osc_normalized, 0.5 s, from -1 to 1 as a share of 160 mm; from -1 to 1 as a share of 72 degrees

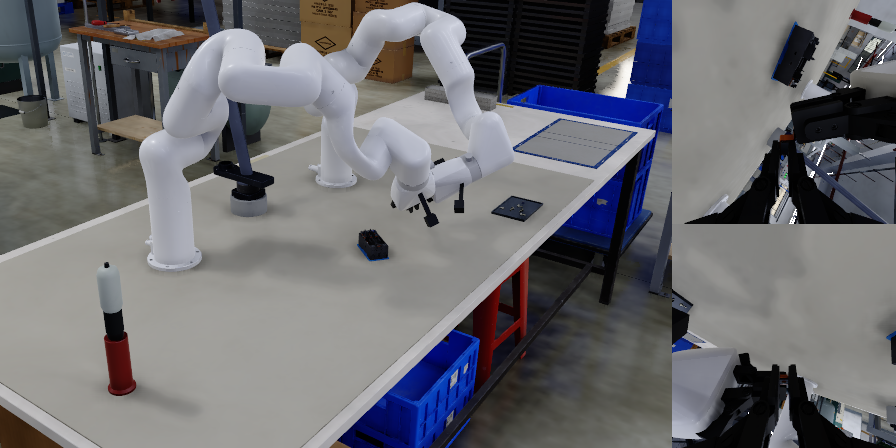R 446 108 101, -32 61 -72, -56 -73 -38, 9. L 420 159 98, -57 -73 -37, 14 -53 83, 8. Camera 1234 -1352 788, -52 75 -41, 82 58 2

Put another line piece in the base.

[0.000, 0.000, 0.000, 0.000, 0.000, 0.000, 0.99, 0.000, 0.000, 0.000, 0.000, 0.000, 0.000, 0.50]
